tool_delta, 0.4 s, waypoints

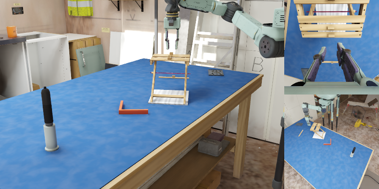R 157 284 1676, 1 100 -1, -99 1 17, 32. Base. Camera 529, 0 32 95, 100 1 0

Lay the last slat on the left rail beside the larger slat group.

R367503588500499500500 B500500500
